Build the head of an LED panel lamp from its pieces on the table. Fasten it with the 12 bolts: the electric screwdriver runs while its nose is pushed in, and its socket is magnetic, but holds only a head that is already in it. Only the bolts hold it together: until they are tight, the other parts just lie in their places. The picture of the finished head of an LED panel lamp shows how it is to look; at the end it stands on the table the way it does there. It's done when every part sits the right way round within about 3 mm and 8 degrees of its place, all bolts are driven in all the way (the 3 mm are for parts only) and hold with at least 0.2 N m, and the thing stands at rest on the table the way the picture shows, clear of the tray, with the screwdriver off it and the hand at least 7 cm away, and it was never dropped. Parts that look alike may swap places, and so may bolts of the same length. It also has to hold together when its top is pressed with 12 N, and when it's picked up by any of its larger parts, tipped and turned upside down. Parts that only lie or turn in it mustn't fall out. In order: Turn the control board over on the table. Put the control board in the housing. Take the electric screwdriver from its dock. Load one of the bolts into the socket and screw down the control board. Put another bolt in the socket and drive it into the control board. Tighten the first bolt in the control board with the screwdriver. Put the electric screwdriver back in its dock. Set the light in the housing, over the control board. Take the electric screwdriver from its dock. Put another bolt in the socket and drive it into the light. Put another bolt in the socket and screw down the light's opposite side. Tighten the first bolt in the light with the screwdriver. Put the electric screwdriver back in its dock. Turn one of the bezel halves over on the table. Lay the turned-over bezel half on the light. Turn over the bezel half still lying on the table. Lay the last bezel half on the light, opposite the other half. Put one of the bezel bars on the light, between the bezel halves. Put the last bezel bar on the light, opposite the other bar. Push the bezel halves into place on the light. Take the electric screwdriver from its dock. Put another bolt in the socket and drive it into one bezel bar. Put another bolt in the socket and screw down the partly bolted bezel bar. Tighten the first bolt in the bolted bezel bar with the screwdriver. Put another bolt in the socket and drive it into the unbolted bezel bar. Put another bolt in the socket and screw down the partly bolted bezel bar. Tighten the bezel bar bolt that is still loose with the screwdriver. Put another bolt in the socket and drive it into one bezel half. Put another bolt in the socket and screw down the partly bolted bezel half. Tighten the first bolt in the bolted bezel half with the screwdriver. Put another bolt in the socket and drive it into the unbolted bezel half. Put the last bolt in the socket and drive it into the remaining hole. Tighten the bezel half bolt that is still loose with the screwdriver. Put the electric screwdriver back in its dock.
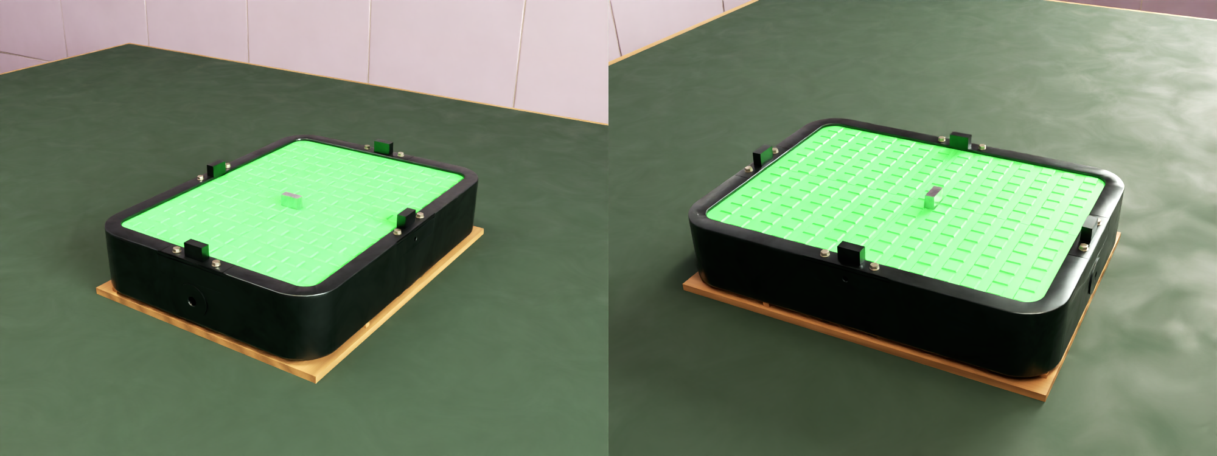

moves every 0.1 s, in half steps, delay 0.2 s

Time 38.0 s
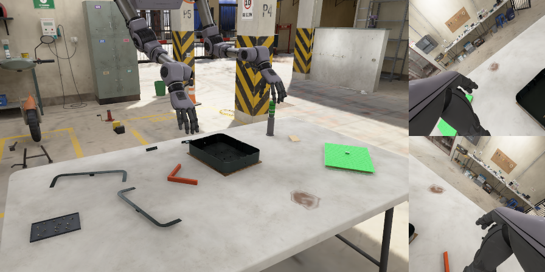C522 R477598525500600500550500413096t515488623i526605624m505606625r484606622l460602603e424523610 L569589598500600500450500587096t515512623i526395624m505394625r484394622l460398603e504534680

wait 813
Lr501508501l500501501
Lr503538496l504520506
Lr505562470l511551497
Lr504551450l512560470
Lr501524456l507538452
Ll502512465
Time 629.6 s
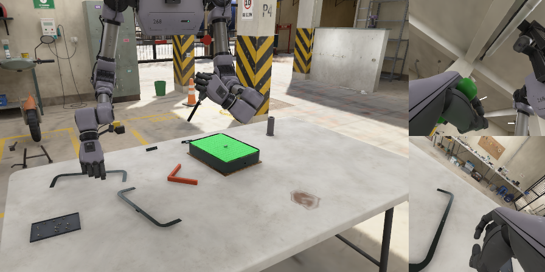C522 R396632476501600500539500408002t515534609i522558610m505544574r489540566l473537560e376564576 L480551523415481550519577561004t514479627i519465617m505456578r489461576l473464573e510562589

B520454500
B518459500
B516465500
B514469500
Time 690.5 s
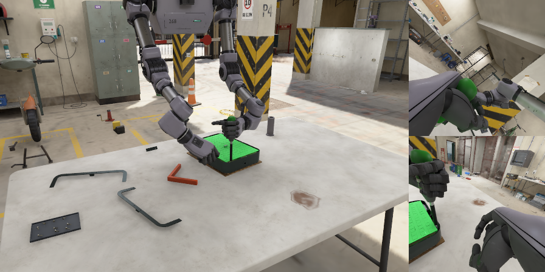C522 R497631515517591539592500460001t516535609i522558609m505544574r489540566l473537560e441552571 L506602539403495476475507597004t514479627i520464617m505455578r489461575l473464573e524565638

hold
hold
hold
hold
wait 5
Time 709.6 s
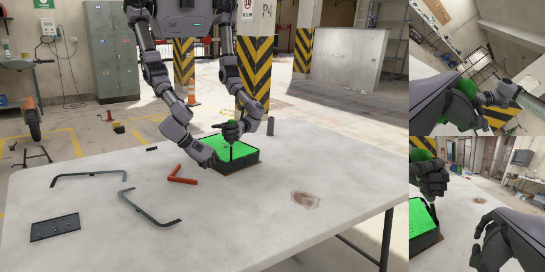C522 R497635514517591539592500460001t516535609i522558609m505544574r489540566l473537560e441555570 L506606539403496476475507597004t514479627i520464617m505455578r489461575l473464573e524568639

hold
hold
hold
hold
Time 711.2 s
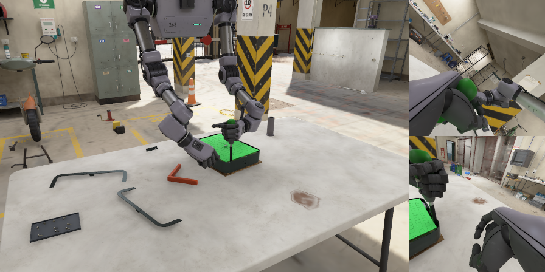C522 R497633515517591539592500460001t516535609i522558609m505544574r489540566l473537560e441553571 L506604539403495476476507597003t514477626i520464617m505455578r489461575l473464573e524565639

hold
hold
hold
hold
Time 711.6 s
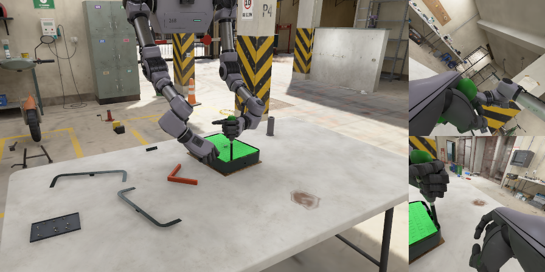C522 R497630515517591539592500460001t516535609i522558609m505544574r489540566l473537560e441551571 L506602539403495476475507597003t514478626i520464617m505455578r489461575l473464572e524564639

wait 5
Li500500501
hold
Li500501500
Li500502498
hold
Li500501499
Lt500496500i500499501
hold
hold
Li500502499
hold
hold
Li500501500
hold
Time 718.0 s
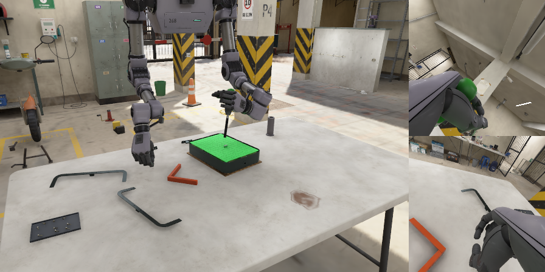C522 R437641524522597512486515402001t516535609i522558609m505544574r489540566l473537560e411566618 L505571553402480510500547588003t514478627i520465617m505456578r489461575l473464572e528564639

R444512509500536508500 L500474510487508503500
R442510509500536508500 L498474510487510503500
R442510511500536510500 L498474510487510503500
R442512511500536510500 L496474509485508503500
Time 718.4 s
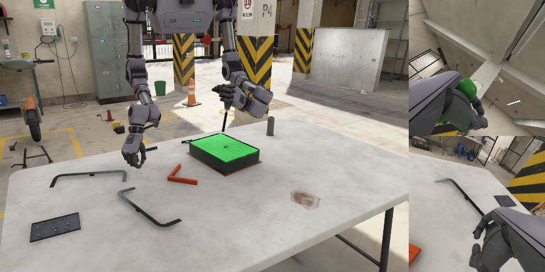C522 R424643526518598507459514410001t516535609i522558609m505544574r489540566l473537560e407566620 L505566555404479517503555583003t514478627i520465617m505456578r489461575l473464572e528563637

R444512511500536508500 L497476512485508501500
R442510511500536508500 L498474510487508503500
R440508510500538510500 L498474510487510503500i500500501
R440510508500536510500 L497476512487510503500
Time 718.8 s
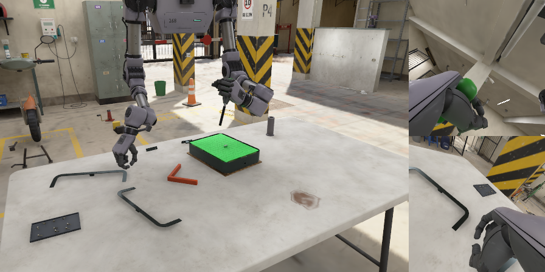C522 R411646528513599503436511424001t516535609i522558609m505544574r489540566l473537560e404565620 L504561558406480526507563577003t514478627i520465617m505456578r489461575l473464572e528563635

R442510509500536510500 L497474512487508503500i500501500
R442510509502536509500 L497474512487508501500i500502498
R447510508502534509500 L498476510487508501500
R449508506500532508500 L498476508487508503500i500501499
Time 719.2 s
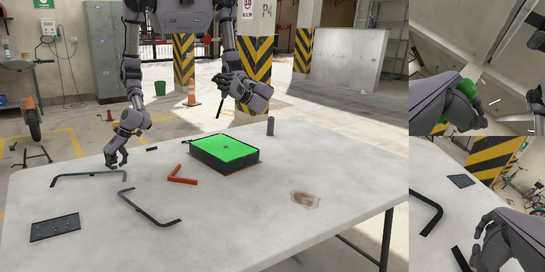C522 R398648530507600500417506445001t516535609i522558609m505544574r489540566l473537560e401565617 L503555561408479533510570570003t514478627i520464618m505456578r489461575l473464572e527562634

R457506506500528508500 L498478508489508502500
R468504505501520506500 L498486508492506500500i500499501
R483504502 L501492506494502501500
R494502501500504500500 Li500501500
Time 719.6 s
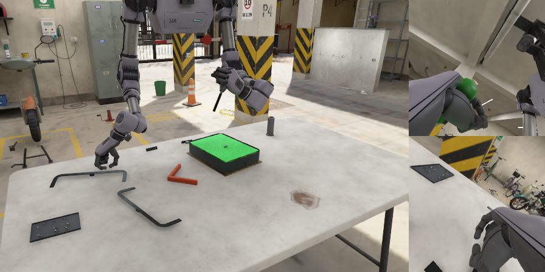C522 R388650532501600500407501464001t516535609i522558609m505544574r489540566l473537560e399565613 L503551563410481540513576564003t514478627i520465617m505456578r489461575l473464572e527562633

R498500500500502500500 Li500502499
R500498498 L500500500498502500500
hold
Lt501496500i500501499
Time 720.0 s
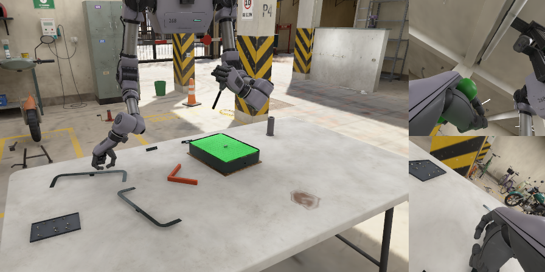C522 R386650532501600500405501467001t516535609i522558609m505544574r489540566l473537560e399565613 L503550564411481541512577563003t514478627i520464617m505456578r489461575l473464572e527562632

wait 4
Lt500496500
hold
Li500500501
hold
Li500501500
Li500502498 B501499500
B503493502
L499498498 B508484505
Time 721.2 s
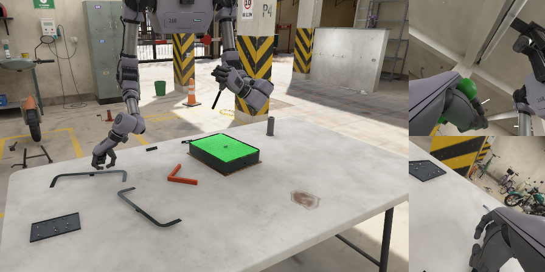C522 R387650532501600500406500467001t516535609i522558609m505544574r489540566l473537560e399565613 L503550564411481541513577562004t514478627i520464618m505456578r489461575l473464572e527562632

B513473509
Li500499501 B517464511
B521456514
B526448516
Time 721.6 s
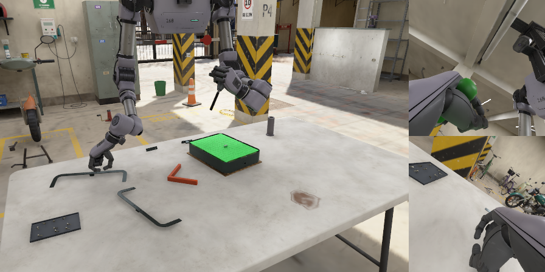C522 R383650524500600500406500465001t516535609i522558609m505544574r489540566l473537560e393565603 L499550557410481540511577563003t514478627i519465617m505456578r489461575l473464572e519562625

Li500502499 B528444518
B529441519
B529441519
Li500501499 B530439519
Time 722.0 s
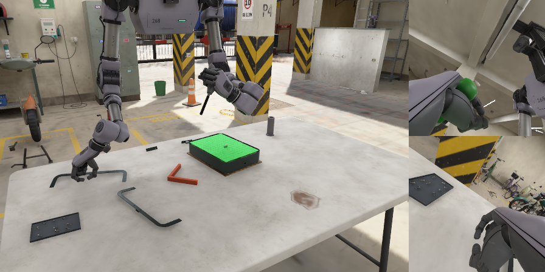C522 R373650500500600500408500461001t516535609i522558609m505544574r489540566l473537560e378565579 L487550540408481535508577563004t514478627i520464617m505456578r489461575l473464572e504562608

B529443518
Lt499495500 B526447517
B524452515
B519461512
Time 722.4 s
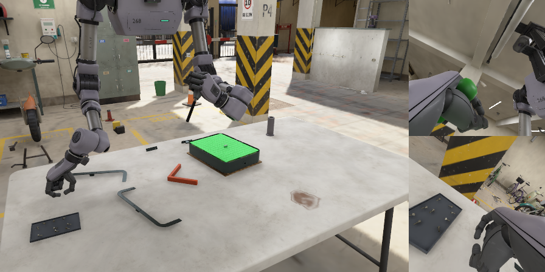C522 R363650474500600500410500456001t516535609i522558609m505544574r489540566l473537560e364565553 L475550520407481530505577563003t514478627i520465617m505456578r489461575l473464572e488562588

B515469510
Li500500501 B511478507
Lt501495499 B506488504
Li500501499
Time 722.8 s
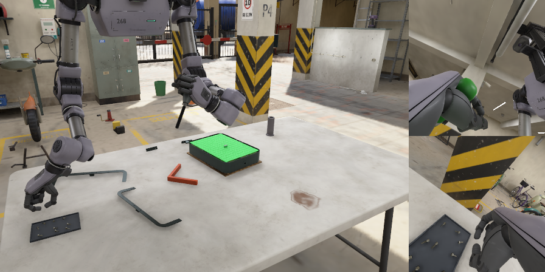C522 R358650457501600500412501453001t516535609i522558609m505544574r489540566l473537560e357565537 L468550506406481527503577564004t513479627i520465617m505456578r489461575l473464572e480562577

Lt501495500i500503498
Li500502498
hold
Li500499500
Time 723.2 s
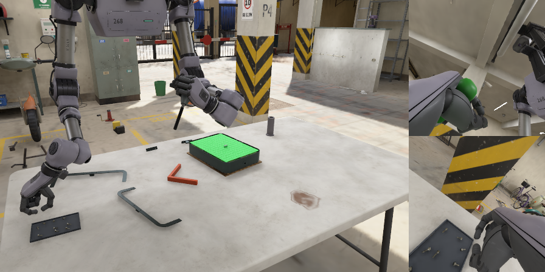C522 R358650455501600500412501452001t516535609i522558609m505544574r489540566l473537560e357565537 L467550505405481526502577564002t514478627i519465617m505456578r489461575l473464572e479562576

Li500499501
hold
Li500501500
Li500502499
hold
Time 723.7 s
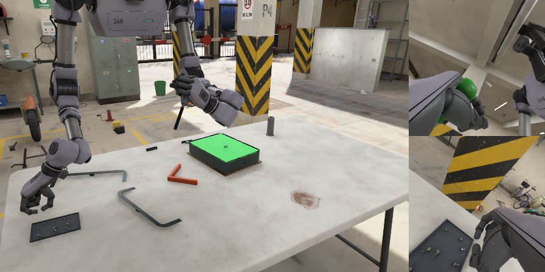C522 R357650455501600500412500452001t516535609i522558609m505544574r489540566l473537560e357565537 L467550505405481526502577564004t514479627i520464617m505456578r489461575l473464572e479562576

hold
hold
hold
hold
hold
hold
hold
hold
hold
hold
hold
hold
Lt500495500
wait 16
Li500500499
hold
Li500500501
hold
Li500501500
Li500503498
hold
Li500501499
R500506500
R502514500
R504526499
R504540499
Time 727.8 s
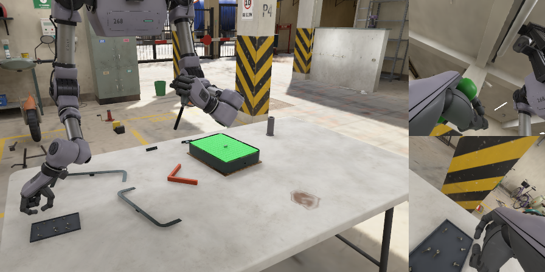C522 R357651455501600500412500452001t516535609i522558609m505544574r489540566l473537560e357565536 L467550505405481526502577564004t514479627i520464617m505456578r489461575l473464572e479562576

R504536499
R502518499
hold
hold
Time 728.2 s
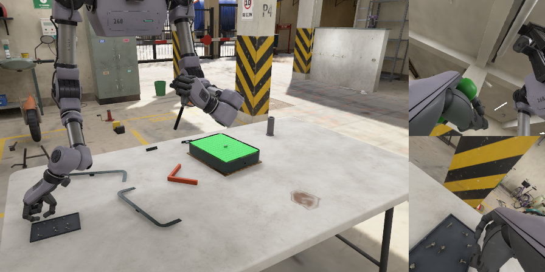C522 R358657455500600500412500452001t516535609i522558609m505544574r489540566l473537560e361565533 L467550505405481526502577564004t514479627i520464617m505456578r489461575l473464572e479562576

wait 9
Li500500501
hold
Li500501499
R500504500 Li500503497
R498508500 Li500502498
R499514498 Li500500501
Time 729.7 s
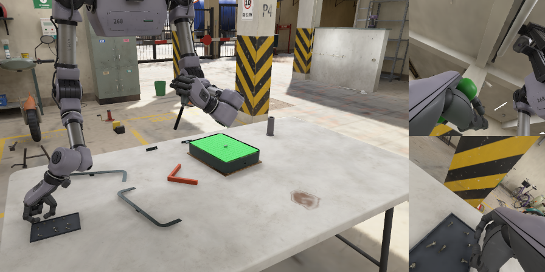C522 R358658455501600500412500452001t516535609i522558609m505544574r489540566l473537560e361565533 L467550505405481526502577564005t514479627i520464618m505456578r489461575l473464572e479562576

R499516498 Li500498501
R500514498 Li500501500
R500510500 Li500502499
R500506500
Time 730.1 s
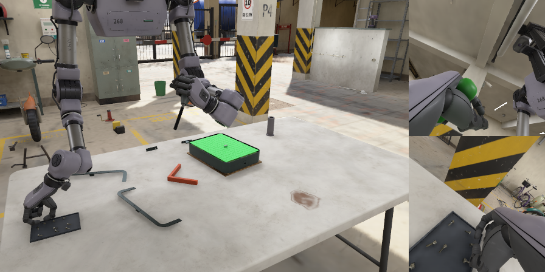C522 R358661454501600500412500452001t516535609i522558609m505544574r489540566l473537560e363565531 L467550505405481526502577564005t514479627i520463618m505456578r489461575l473464572e479562576

hold
Li500501499
hold
hold
